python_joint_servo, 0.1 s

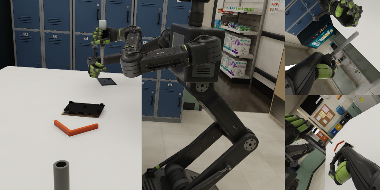R joints 43 52 -51 70 153 -84 -12, 427 -212 142, -66 75 -7, 75 66 0, 0, tips 18 40 106, 19 53 107, 7 45 64, -10 43 57, -22 41 52. L joints 74 -8 -75 102 -7 -93 -23, 506 -138 318, 92 38 -5, -37 92 12, 0, tips 35 -65 102, 20 -38 67, 6 -37 68, -9 -32 64, -22 -30 62. Torso joints 344. Base. Camera 553 1269 507, -22 -92 -31, -98 21 7
right.servo_j([0.755, 0.909, -0.894, 1.222, 2.669, -1.458, -0.212])
right.gripper.move(0.000)
right.move_thumb(0.018, 0.040, 0.106)
right.move_index(0.019, 0.053, 0.107)
right.move_middle(0.007, 0.045, 0.064)
right.move_ring(-0.010, 0.043, 0.057)
right.move_little(-0.022, 0.041, 0.052)
left.servo_j([1.297, -0.132, -1.306, 1.785, -0.116, -1.621, -0.406])
left.gripper.move(0.000)
left.move_thumb(0.035, -0.065, 0.102)
left.move_index(0.020, -0.038, 0.067)
left.move_middle(0.006, -0.037, 0.068)
left.move_ring(-0.009, -0.032, 0.064)
left.move_little(-0.022, -0.030, 0.062)
torso.move(0.344)
base.move(0.000, 0.000, 0.000)

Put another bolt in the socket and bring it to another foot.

right.servo_j([0.662, 0.904, -0.795, 1.277, 2.667, -1.387, -0.170])
right.move_thumb(0.019, 0.043, 0.104)
right.move_index(0.020, 0.051, 0.105)
right.move_ring(-0.010, 0.042, 0.057)
right.move_little(-0.021, 0.041, 0.053)
left.servo_j([1.295, -0.133, -1.303, 1.785, -0.113, -1.622, -0.405])
left.move_thumb(0.033, -0.068, 0.101)
left.move_index(0.021, -0.045, 0.056)
left.move_middle(0.005, -0.043, 0.058)
left.move_ring(-0.010, -0.043, 0.053)
left.move_little(-0.022, -0.041, 0.049)
torso.move(0.346)
